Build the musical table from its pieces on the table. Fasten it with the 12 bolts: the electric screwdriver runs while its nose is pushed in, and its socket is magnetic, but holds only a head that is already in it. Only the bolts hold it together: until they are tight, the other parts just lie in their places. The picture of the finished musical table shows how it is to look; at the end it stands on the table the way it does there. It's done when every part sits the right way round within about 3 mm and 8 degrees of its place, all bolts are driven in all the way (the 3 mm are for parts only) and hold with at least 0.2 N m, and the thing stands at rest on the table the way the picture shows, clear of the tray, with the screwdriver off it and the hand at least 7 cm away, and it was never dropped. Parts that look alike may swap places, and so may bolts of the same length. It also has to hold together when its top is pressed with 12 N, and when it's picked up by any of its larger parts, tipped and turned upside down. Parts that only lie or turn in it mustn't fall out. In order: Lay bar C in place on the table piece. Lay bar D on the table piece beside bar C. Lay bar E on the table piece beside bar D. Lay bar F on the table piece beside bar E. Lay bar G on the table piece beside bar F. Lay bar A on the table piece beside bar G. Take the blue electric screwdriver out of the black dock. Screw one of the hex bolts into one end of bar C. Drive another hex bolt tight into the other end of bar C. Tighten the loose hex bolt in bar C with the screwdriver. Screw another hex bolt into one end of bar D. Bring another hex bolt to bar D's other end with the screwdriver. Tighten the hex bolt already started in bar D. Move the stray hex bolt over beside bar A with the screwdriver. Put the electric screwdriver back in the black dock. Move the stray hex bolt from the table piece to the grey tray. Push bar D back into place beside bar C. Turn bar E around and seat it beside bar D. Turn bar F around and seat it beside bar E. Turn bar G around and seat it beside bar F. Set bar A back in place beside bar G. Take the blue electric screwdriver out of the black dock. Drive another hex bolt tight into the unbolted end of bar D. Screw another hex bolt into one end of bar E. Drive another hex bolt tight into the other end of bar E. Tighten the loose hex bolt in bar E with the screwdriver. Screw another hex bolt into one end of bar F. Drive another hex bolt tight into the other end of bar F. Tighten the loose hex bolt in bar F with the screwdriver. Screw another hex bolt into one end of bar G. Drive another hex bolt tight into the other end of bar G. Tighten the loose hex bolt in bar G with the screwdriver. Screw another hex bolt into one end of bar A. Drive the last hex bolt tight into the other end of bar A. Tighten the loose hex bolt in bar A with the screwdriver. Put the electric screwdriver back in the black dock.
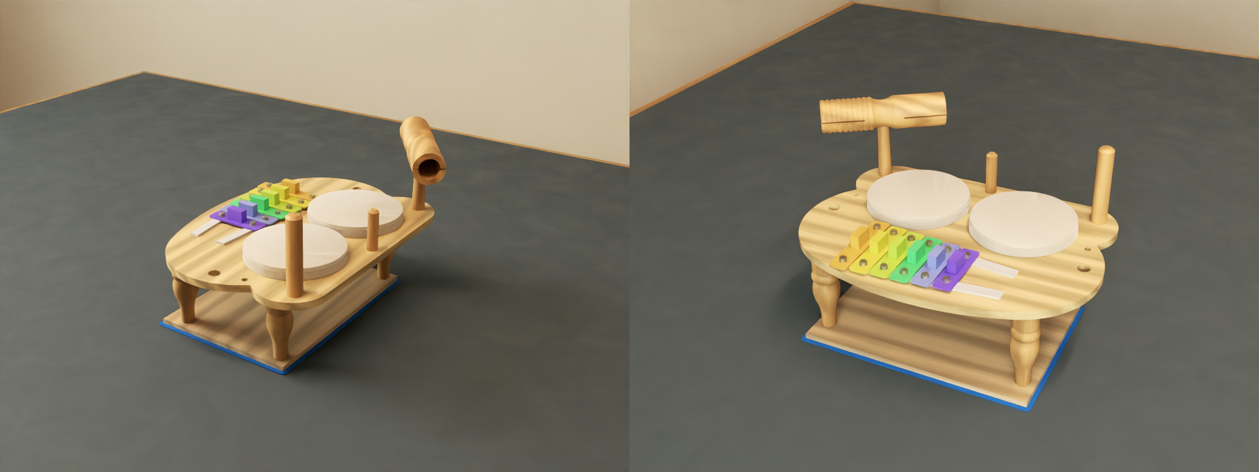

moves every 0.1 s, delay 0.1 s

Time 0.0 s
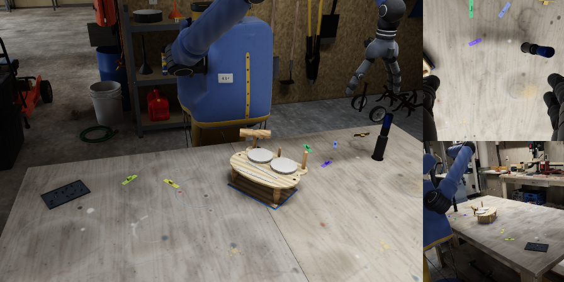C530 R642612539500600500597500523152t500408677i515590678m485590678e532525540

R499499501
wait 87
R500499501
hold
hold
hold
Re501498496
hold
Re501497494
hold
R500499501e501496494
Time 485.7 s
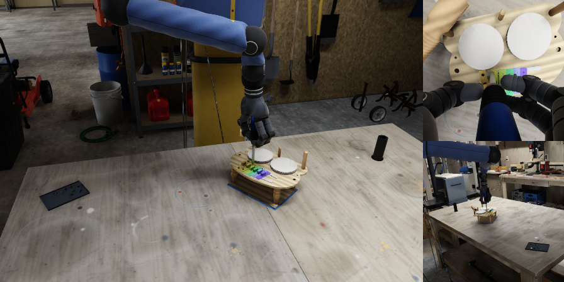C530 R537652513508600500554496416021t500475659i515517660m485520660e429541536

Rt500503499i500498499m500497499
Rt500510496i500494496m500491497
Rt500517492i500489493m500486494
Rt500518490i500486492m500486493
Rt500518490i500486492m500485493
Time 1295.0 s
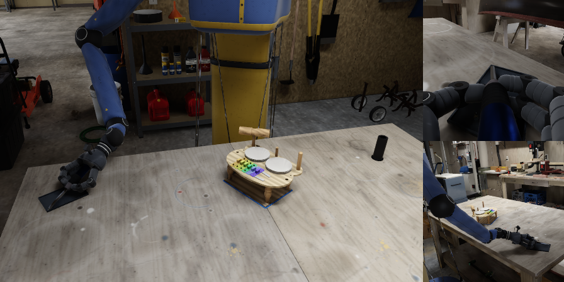C530 R370690496453533418413499549010t500482657i515515659m485514660e365590639

R502499497
R501498497501499499500
R501498497
R500499497
R500499497
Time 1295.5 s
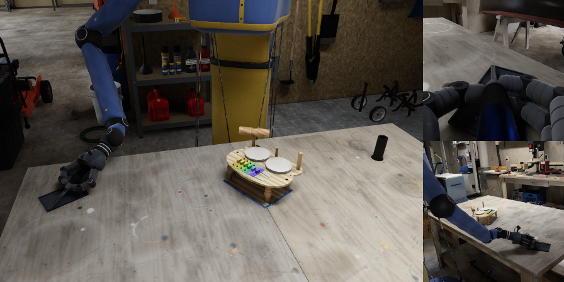C530 R371690496454533418413499549010t500482657i515515658m485514660e364590639

R500499496
Re503505504
R500498496
Re503504504
hold
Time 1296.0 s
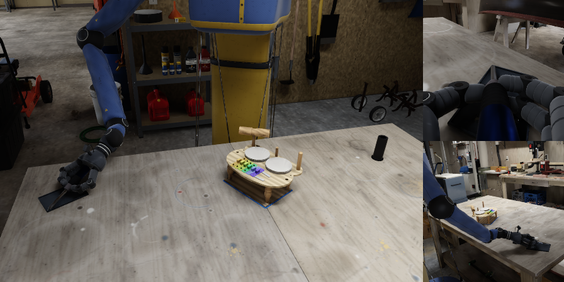C530 R370690495454533418413499549010t500482657i515515658m485514659e365592640

hold
hold
hold
hold
hold
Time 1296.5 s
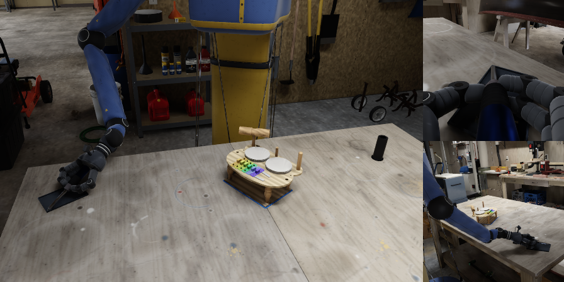C530 R370690495454533418413499549010t500482657i515515659m485514659e366592641

hold
R501498498
R501498499
R502497500m500489494
R502497502
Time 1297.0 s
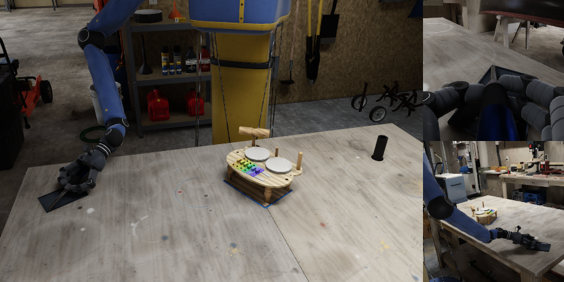C530 R370690495454533418413499549010t500482657i515515659m485514659e366592641

R502496508
R503493517
R501492519
R500493514e493495506
R500495507
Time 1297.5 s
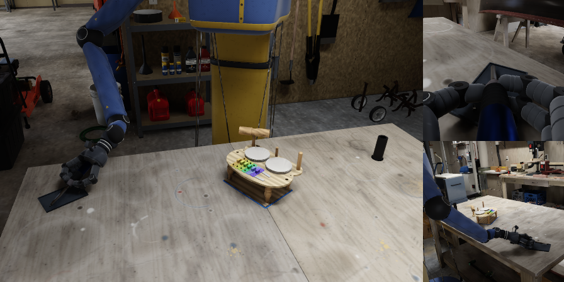C530 R371689501454534418413499549010t500482657i515515659m485514659e363591646

hold
R501498501
hold
hold
hold
